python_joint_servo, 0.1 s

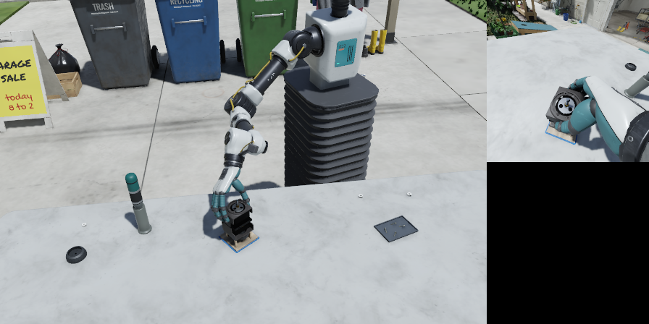R joints 16 54 84 28 -60 80, 529 -619 880, 46 18 -87, 35 -94 -1, 71, tips 15 6 125, 21 91 126, 4 92 125, -13 92 122, -27 88 109. Torso joints 288. Base. Camera 1459 -868 1750, -78 24 -58, 33 94 -6
arm.servo_j([0.286, 0.951, 1.466, 0.487, -1.039, 1.400])
arm.gripper.move(0.071)
arm.move_thumb(0.015, 0.006, 0.125)
arm.move_index(0.021, 0.091, 0.126)
arm.move_middle(0.004, 0.092, 0.125)
arm.move_ring(-0.013, 0.092, 0.122)
arm.move_little(-0.027, 0.088, 0.109)
torso.move(0.288)
base.move(0.000, 0.000, 0.000)

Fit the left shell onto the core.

arm.servo_j([0.287, 0.945, 1.459, 0.487, -1.030, 1.395])
arm.gripper.move(0.056)
arm.move_thumb(0.017, 0.040, 0.120)
arm.move_index(0.021, 0.070, 0.125)
arm.move_middle(0.004, 0.085, 0.125)
arm.move_ring(-0.012, 0.087, 0.122)
arm.move_little(-0.027, 0.090, 0.109)
